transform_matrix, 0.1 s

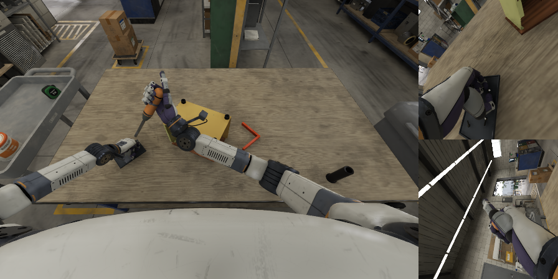R 496 207 419, -7 67 74, 99 15 -5, 0, tips 67 95 79, 21 41 78, 5 37 74, -11 34 71, -29 44 75. L 487 389 -2, 4 0 -100, -96 27 -4, 3, tips 17 -34 106, 18 -61 107, 6 -43 74, -10 -40 66, -21 -39 60. Base. Head 0 58. Camera 118 0 719, 53 0 -85, 0 -100 0
right matrix: 0.147 0.987 -0.067 0.496 -0.724 0.154 0.672 0.207 0.674 -0.050 0.737 0.419; gripper: 0.000; thumb: 0.067 0.095 0.079; index: 0.021 0.041 0.078; middle: 0.005 0.037 0.074; ring: -0.011 0.034 0.071; little: -0.029 0.044 0.075
left matrix: -0.270 -0.962 0.036 0.487 -0.963 0.270 -0.001 0.389 -0.009 -0.035 -0.999 -0.002; gripper: 0.003; thumb: 0.017 -0.034 0.106; index: 0.018 -0.061 0.107; middle: 0.006 -0.043 0.074; ring: -0.010 -0.040 0.066; little: -0.021 -0.039 0.060
base: 0.000 0.000 0.000
head: -0.001 1.011

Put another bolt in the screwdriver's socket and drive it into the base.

right matrix: 0.148 0.987 -0.066 0.496 -0.724 0.154 0.673 0.207 0.674 -0.052 0.737 0.420; thumb: 0.064 0.096 0.080; index: 0.021 0.041 0.073; middle: 0.005 0.038 0.068; ring: -0.012 0.036 0.066; little: -0.029 0.043 0.072
left matrix: -0.270 -0.962 0.035 0.487 -0.963 0.271 0.000 0.389 -0.009 -0.033 -0.999 -0.005; gripper: 0.000; thumb: 0.018 -0.039 0.104; index: 0.019 -0.056 0.105; middle: 0.006 -0.043 0.071; ring: -0.010 -0.040 0.063; little: -0.020 -0.039 0.057
